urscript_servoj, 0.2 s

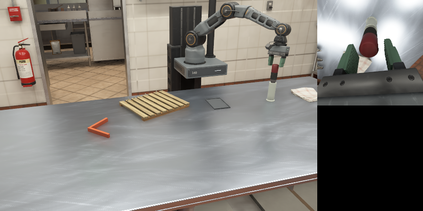R joints -33 46 65 -11 70 -83, 557 291 219, 9 -14 -99, -87 -50 -1, 52. Torso joints 496. Base. Camera 1879 -716 638, -89 22 -40, 25 97 -2
servoj([-0.5842, 0.8014, 1.1360, -0.1843, 1.2230, -1.4430])
rq_move(114)
set_torso([0.496])
set_base([0.000, 0.000, 0.0000])

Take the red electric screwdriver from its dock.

servoj([-0.5756, 0.8294, 1.1693, -0.1893, 1.1605, -1.4391])
set_base([0.000, 0.000, 0.0003])
